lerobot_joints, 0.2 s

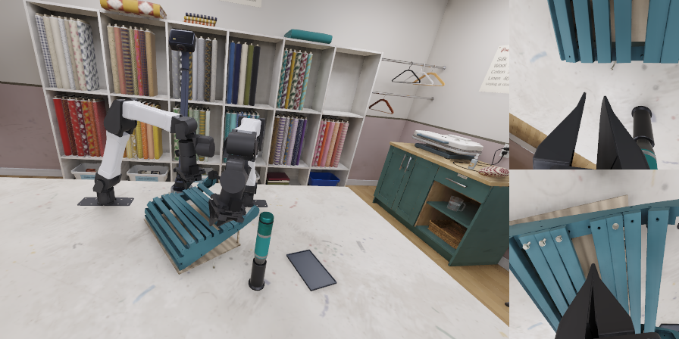R joints 69 21 78 77 90 37, 159 36 131, 3 8 -100, -53 85 5, 0. L joints 14 27 64 77 78 30, 431 148 156, 14 -25 -96, -23 93 -28, 20. Camera 990 135 556, -91 18 -37, 15 98 11
{"right_j1.pos": 69.2, "right_j2.pos": 20.6, "right_j3.pos": 77.6, "right_j4.pos": 77.1, "right_j5.pos": 89.8, "right_j6.pos": 37.3, "right_grip.pos": 0, "left_j1.pos": 14.1, "left_j2.pos": 27.2, "left_j3.pos": 63.9, "left_j4.pos": 77.4, "left_j5.pos": 78.0, "left_j6.pos": 29.9, "left_grip.pos": 27}

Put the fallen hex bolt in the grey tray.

{"right_j1.pos": 69.2, "right_j2.pos": 20.6, "right_j3.pos": 77.5, "right_j4.pos": 77.1, "right_j5.pos": 89.8, "right_j6.pos": 37.3, "right_grip.pos": 0, "left_j1.pos": 15.7, "left_j2.pos": 33.4, "left_j3.pos": 63.6, "left_j4.pos": 76.4, "left_j5.pos": 81.6, "left_j6.pos": 30.5, "left_grip.pos": 27}
